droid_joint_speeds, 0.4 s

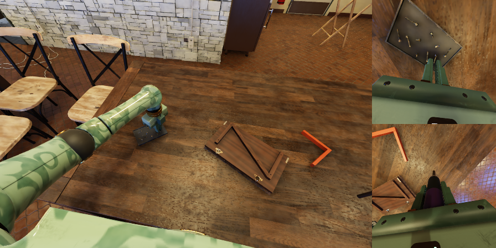R joints -10 70 25 108 121 -130 -79, 337 -523 997, -1 1 -100, -71 -71 0, 33. L joints 49 21 -49 63 76 -103 -57, 537 214 791, 0 0 -100, 88 -47 0, 8. Torso joints 366. Base. Camera 130 12 1395, 60 10 -79, 16 -99 0

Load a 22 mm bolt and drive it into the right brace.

[0.00, 0.00, 0.00, 0.00, 0.00, 0.00, 0.00, 0.79, 0.01, -0.02, -0.01, -0.07, -0.03, 0.05, -0.07, 0.92, 0.000, 0.000, 0.000, 0.000]
